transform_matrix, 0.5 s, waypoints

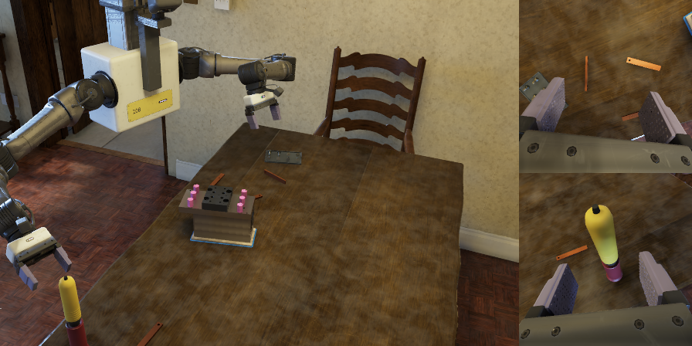R 570 -711 207, 88 0 -47, 0 -100 1, 75. L 475 190 260, 41 0 -91, -20 -98 -9, 90. Base. Camera 1513 -1136 1046, -54 67 -51, 77 64 4
right matrix: 0.473 0.002 0.881 0.570 0.006 -1.000 0.000 -0.711 0.881 0.005 -0.473 0.207; gripper: 0.075
left matrix: 0.891 -0.199 0.409 0.475 -0.217 -0.976 -0.002 0.190 0.399 -0.087 -0.913 0.260; gripper: 0.090
base: 0.000 0.000 0.000

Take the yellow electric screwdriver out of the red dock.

right matrix: 0.473 0.002 0.881 0.652 0.006 -1.000 -0.001 -0.711 0.881 0.006 -0.473 0.165
left matrix: 0.891 -0.199 0.409 0.475 -0.217 -0.976 -0.002 0.190 0.400 -0.087 -0.913 0.260
